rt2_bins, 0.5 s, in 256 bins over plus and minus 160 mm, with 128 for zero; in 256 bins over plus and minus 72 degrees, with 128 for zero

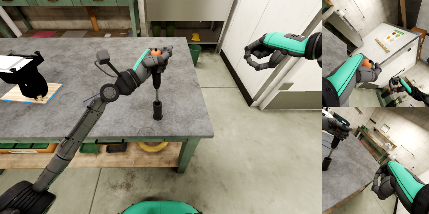R 518 -288 285, 34 24 -91, 75 52 42, 0, tips 17 41 106, 20 52 107, 7 45 64, -10 42 58, -21 41 52. L 513 -53 316, 0 -99 12, -99 -1 -13, 0, tips 36 -64 103, 20 -37 69, 6 -35 68, -9 -32 63, -22 -33 59. Base. Camera 137 -1 530, 64 -1 -77, -1 -100 0

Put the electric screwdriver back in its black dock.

0 128 128 128 128 128 128 255 128 128 128 128 128 128 128 128 128 128 128 128 128 128 128 129 128 82 128 128 128 255 128 128 128 128 128 128 128 128 128 129 128 128 128 128 128 128 128 128
